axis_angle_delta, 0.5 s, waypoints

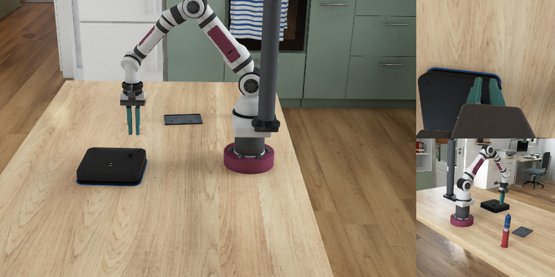R 391 -47 93, 1 2 -100, -100 1 -1, 13. Camera 144 1802 893, 0 -91 -41, -100 0 1

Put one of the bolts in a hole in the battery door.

position: -4.8 -19.8 -0.2; rotation: -0.20 0.02 0.98 3.6
